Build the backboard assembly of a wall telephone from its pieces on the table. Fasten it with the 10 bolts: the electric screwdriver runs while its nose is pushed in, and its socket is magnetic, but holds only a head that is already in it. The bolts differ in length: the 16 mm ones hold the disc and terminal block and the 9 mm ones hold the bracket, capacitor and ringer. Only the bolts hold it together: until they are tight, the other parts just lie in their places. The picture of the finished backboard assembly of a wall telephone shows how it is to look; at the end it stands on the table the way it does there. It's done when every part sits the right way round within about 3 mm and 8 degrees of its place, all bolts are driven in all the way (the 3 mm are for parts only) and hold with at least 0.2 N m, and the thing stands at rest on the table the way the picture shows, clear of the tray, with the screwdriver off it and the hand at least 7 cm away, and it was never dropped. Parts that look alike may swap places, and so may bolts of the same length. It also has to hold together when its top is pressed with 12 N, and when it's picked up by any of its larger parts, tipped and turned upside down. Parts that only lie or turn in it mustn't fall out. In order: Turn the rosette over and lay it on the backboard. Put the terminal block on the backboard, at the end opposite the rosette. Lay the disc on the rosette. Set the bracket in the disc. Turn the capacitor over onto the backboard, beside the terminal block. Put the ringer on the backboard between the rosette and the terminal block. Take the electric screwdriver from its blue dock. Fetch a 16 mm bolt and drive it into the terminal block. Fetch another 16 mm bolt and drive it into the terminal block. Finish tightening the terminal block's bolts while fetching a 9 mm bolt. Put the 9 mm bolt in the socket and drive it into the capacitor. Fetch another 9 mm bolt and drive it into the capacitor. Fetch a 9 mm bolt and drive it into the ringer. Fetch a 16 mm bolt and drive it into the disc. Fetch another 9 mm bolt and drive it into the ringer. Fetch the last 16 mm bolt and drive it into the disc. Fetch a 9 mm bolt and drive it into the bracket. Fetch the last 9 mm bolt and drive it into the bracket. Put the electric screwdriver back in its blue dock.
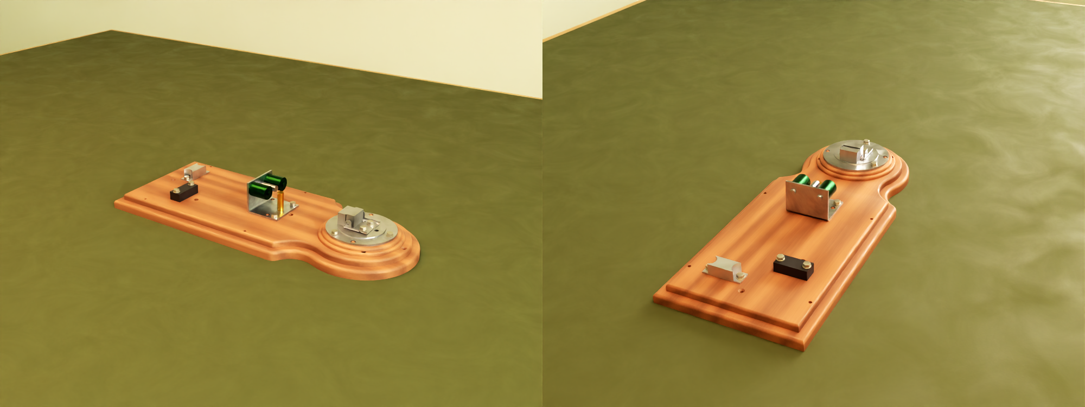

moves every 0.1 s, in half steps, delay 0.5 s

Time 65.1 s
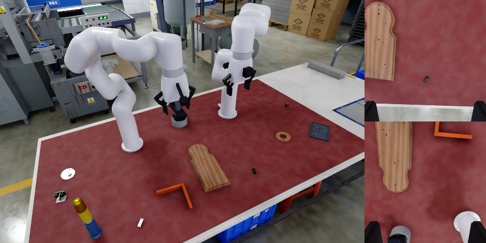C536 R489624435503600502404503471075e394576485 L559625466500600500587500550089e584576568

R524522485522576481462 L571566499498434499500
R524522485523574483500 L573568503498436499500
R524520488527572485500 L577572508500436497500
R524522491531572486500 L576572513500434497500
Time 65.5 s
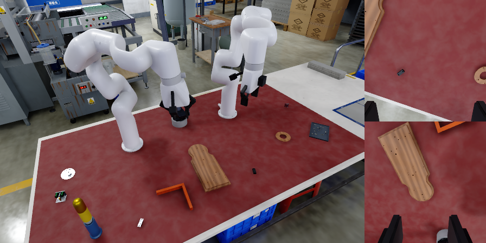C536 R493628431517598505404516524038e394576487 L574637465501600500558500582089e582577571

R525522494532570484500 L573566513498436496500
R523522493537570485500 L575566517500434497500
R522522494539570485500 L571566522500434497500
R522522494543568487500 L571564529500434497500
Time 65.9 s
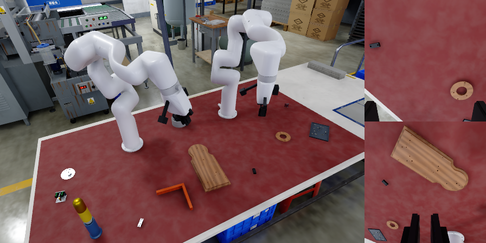C536 R498633428533594509435516574002e395576490 L591653465502600501511499599089e579576570

R521522496543564487500 L564564531500436497500
R522522497547564488500 L566568535500434497500
R524522501551562489500 L566568535500436497500
R525518504553560490500 L569568538500436497500
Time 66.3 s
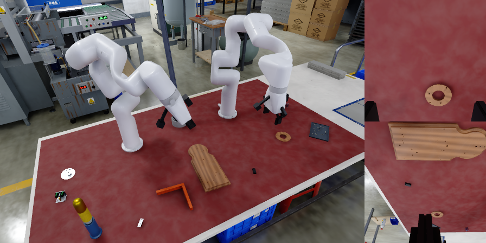C536 R503638427548587512484495599000e396576491 L607667469503600502462499592089e576574565

R522518504553558490500 L562566537500440500500
R524520505556556490500 L557564538500444500500
R524524508557552491500e509498484 L545556534501456498500
R524522508562550492500 L529544525501472498500
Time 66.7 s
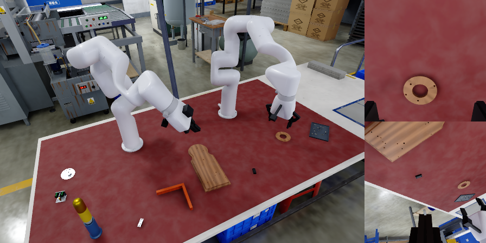C536 R509642426561578515528461587000e398575491 L621681476503600504422500563089e575573558

R523522510562548492500 L512528511498490499500
R523522513563546493500 L502516504
R525524514566544493500
R525522514567540491500
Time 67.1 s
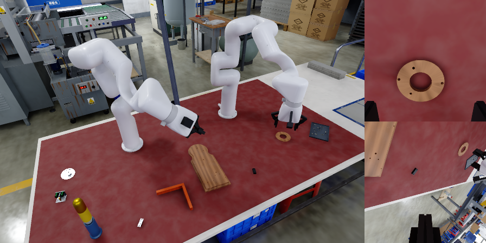C536 R514646427573566517554429545000e400574489 L634695484501600506404499526089e576574545

R524522518569536492500
R525520519572534495500
R527516521568530494500
R529516517554524496500
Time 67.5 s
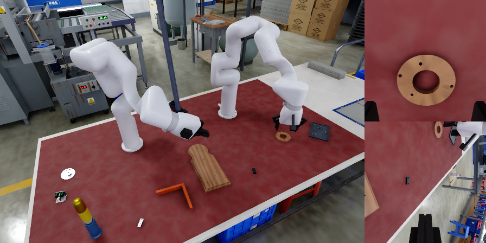C536 R519651429583553519556418486000e404574486 L635699486501600506402499522089e576574542

R533516513535516497500
R533510510518508496500
R525510507
R514504501
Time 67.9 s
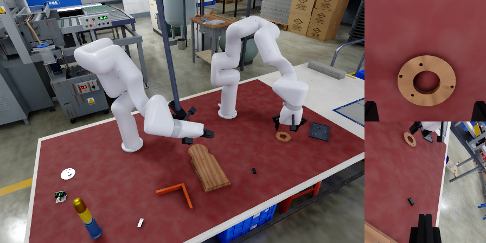C536 R525656434590538521542438434000e411573483 L635699486501600506402500522089e576574542

R504502501502500501500
R500500500
hold
hold
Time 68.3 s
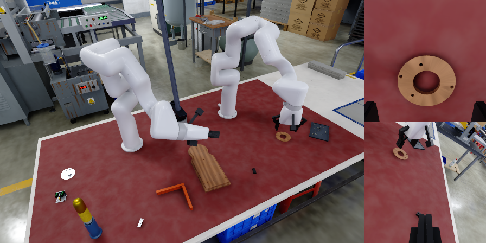C536 R531658436592533520535450421000e418573481 L635699486501600505403500522089e576574542

hold
hold
hold
hold
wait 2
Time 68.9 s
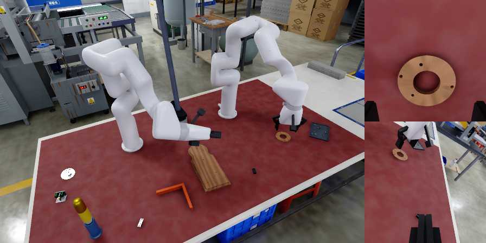C536 R532659436592533520535450420000e418573481 L635699486501600505402500522089e576574542

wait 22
L500506500
L499524502501500498500
L498544503
L496554505
L499548504
L499538504
L502524501
hold
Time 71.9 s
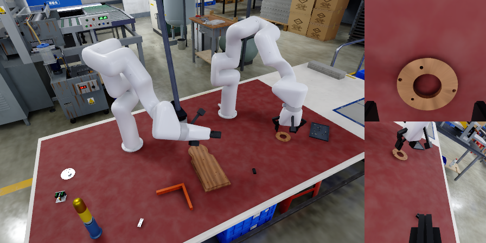C536 R532659436592533520535450420000e418573481 L635704486501600506403500522089e576575537

L500502500500500500479
hold
hold
hold
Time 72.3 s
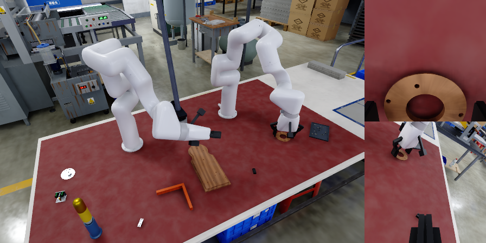C536 R532659436592533520535450420000e418573481 L635712487501600506403500522089e577578528

hold
hold
hold
hold
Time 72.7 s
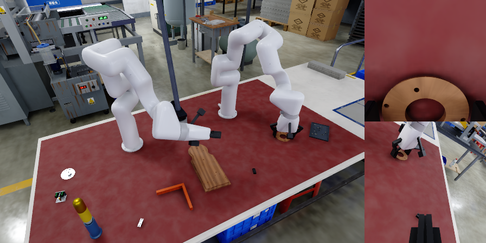C536 R532659436592533520535450420000e418573481 L635713487501600506403500522080e577578528

hold
hold
hold
hold
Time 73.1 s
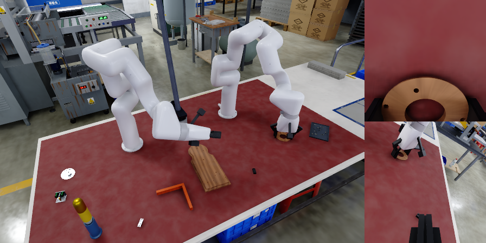C536 R532659436592533520535450420000e418573481 L635713487501600506403500522078e577578528

hold
Le515498514
hold
hold
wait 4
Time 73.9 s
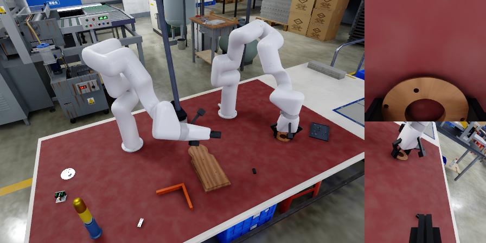C536 R532659436592533520535450420000e418573481 L635713487502600506403500522078e579578530

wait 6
L500488500
L502468501
L498450496497498500500
L485444493496496505500
L463442482492492514500
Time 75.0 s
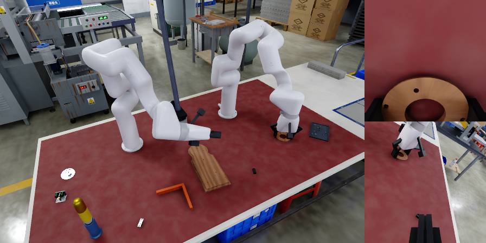C536 R532659436592533520535450420000e418573481 L635713487501600506403500522078e579578530

L439448468485488523500
L420452454480486530500
L412456453480484533500
L408454452481484535500
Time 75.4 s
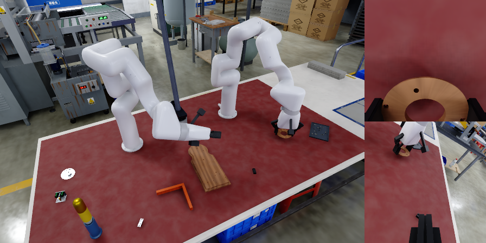C536 R532659436592533520535450420000e418573481 L633703486501600504402500521078e577575539

L411454452481484538500
L412454453481484538500
L413458459482484537500
L410456459481484538500
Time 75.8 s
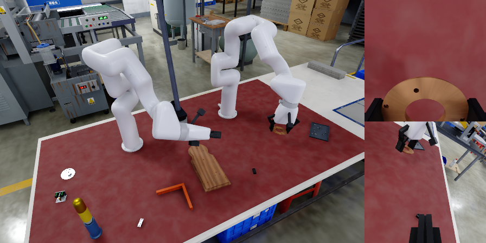C536 R532659436592533520535450420000e418573481 L618693478482598490402483512078e574573551

L412452458482484539500
L413450456484486538500
L413456456485488539500
L408456455484488541500
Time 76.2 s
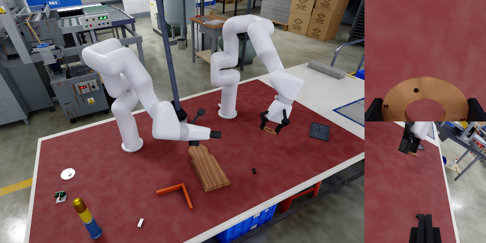C536 R532659436592533520535450420000e418573481 L599683468459588475409459504078e573573557

L411456455484488541500
L411456455486488542500
L414458457487490540500
L420466459489492534500
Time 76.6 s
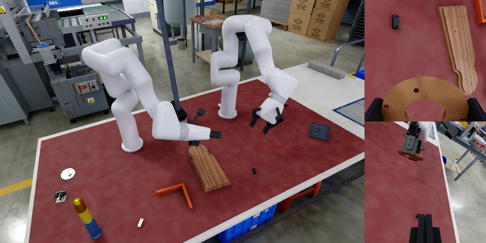C536 R532659436592533520535450420000e418573481 L580673459440570460424435501078e573573561

L432480461493494525500
L447496467496496515500
L458504476497498508500
L477506485
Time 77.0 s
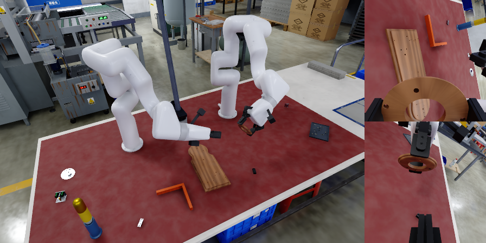C536 R532659436592533520535450420000e418573481 L561663449427545449446416504078e573573560

L489504494
hold
hold
hold
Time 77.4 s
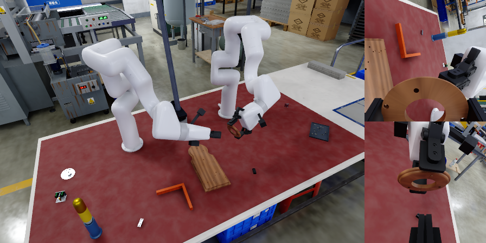C536 R532659436592533520535450421000e418573481 L549661442423533445457410505078e572573553

hold
hold
hold
hold
hold
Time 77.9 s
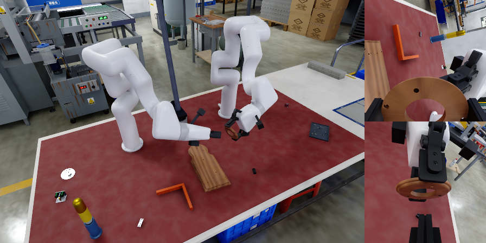C536 R532659436592533520535450420000e418573481 L547662442423533445457410505078e572573553

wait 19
R502500501
R516506505498500499500
R533514510
R545518514
R547516511
R537514511500498500500
R525510507
R513504503
R506500502498500499528
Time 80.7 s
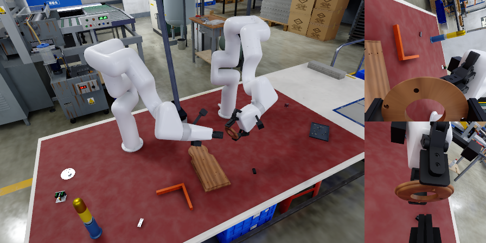C536 R537661437592533520535450421000e424574480 L547662442423533445457410505078e572573553

R501500498
hold
hold
hold
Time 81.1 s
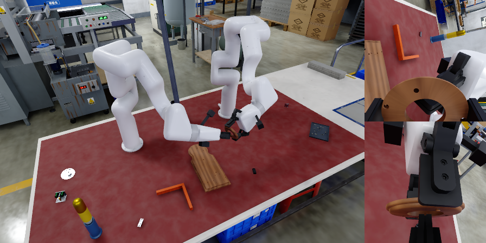C536 R544663439592533521536450421000e430575479 L547662442423533445457410505078e572573553

hold
hold
hold
hold
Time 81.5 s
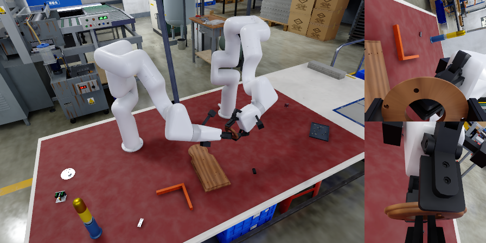C536 R544663439592532521535449422013e430575479 L547662442423533445457410505078e572573553

hold
hold
hold
hold
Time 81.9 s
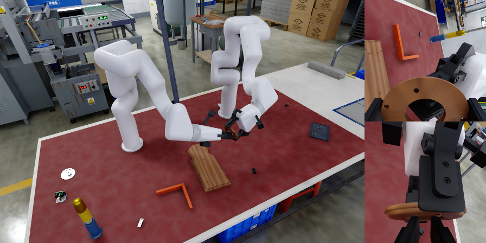C536 R544663439592533520535449422024e430575479 L547662442423533445457410506078e572573553

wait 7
L500500500500500500514
hold
hold
hold
L498500499
hold
hold
hold
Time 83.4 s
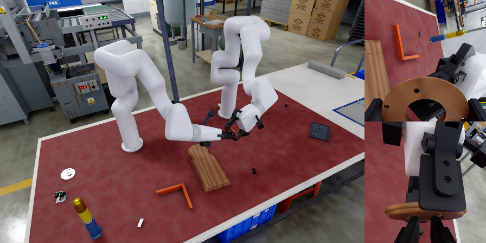C536 R544663439592533521535449422024e430575479 L547662442423533445457410505087e572573553

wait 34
L503498502
L517494511
L533490520501498498460
L543490523507498498460
L542496517515496497460
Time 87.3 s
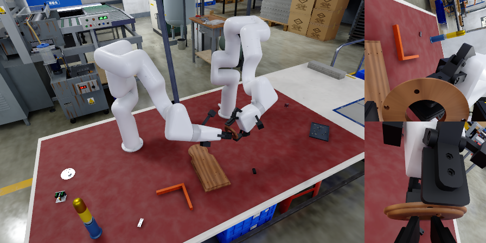C536 R544663439592533521535449422024e430575479 L547662442423533445457410506089e572573552

L541514499533490493500
R499502502497500500500 L532534484550484488460
R494506505486492499500 L528546476557478485467
R489512512470482500500 L526548472556474482500
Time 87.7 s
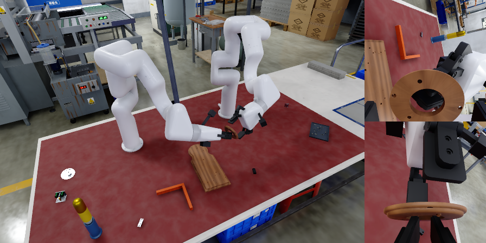C536 R544663439592532521535449422024e430575479 L553660445424535445456410503089e573573557

R478520516452474496500 L525550471556470480500
R473524522439464494500 L525548471554466478500
R469528527434460495500 L526546472550464478500
R471526528430456492500 L528546473548462476500
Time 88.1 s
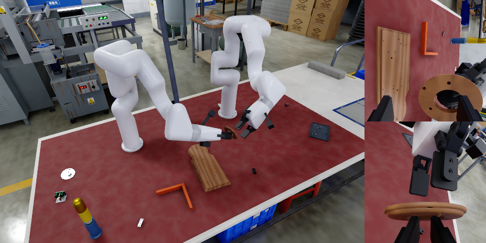C536 R544664440592533521537446425024e430575479 L561666443433557451452418470055e572573555

R470532530432452491500 L529548472545460474500
R469530527436450489500 L526546472542458472500
R465526526437448487500 L526546472539456469500
R465526526438448486500 L528544473534456468500
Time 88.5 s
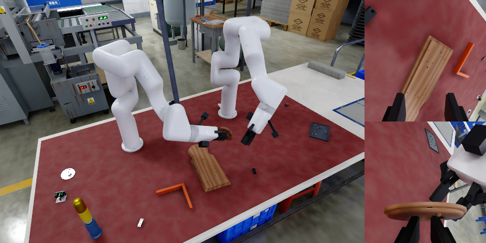C536 R538669444587541527548420465024e428574479 L567676437454582466454445430041e569573544

R468526526439446484500 L527542475530460470500
R471526525441444482500 L522540481522468474500
R467528523442442481500 L513536490513480483500
R467530523446442482500 L504528498505492494500
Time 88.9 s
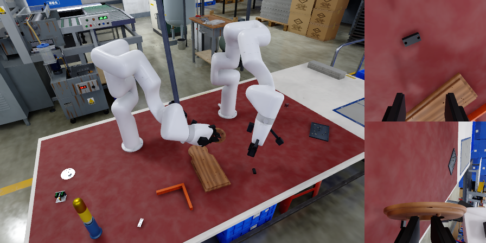C536 R531675450579550536543413526024e426574480 L573686431480597485473479406041e567576530

R468530526447440480500 L501514498501498498500
R471526528450440477500
R469526527453438476500
R468528526454436478500
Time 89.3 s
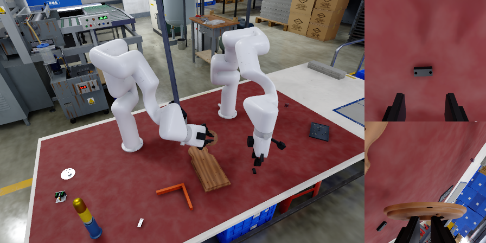C536 R524681456570558542510433574024e425574480 L577695427499600499494499400041e563582518

R473528522460440477500
R477532523466446479500
R482534517477462485500
R490534510486478492500
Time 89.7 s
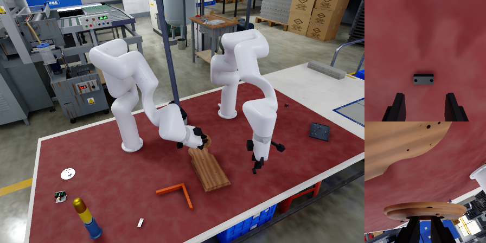C536 R517687462559565548463468587024e425574481 L577697427500600500495500400041e563583517

R496534502
R502530501498496499500
R501518498
hold
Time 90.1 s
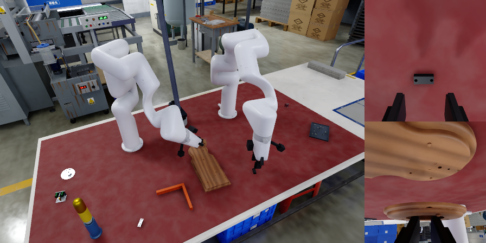C536 R512694466550569552429498571024e428574480 L577697427500600500495500400041e563583517

hold
hold
hold
hold
